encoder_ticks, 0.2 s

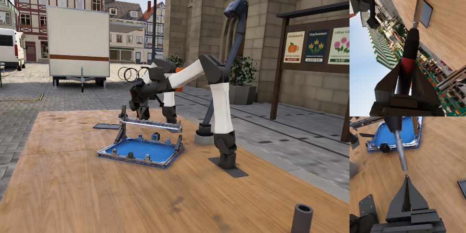R joints -44 3 139 68 43 60, 259 -282 83, 26 77 -59, 91 -40 -12, 2. L joints 60 12 108 -16 94 42, 321 -182 207, 55 -81 -23, 54 55 -64, 31. Camera 655 1112 408, -39 -90 -21, -92 39 5
1551,2081,3632,2821,2534,2734,2,2727,2180,3275,1863,3114,2523,31

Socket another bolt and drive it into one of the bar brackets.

1560,2071,3635,2820,2530,2742,0,2727,2180,3275,1863,3114,2523,21
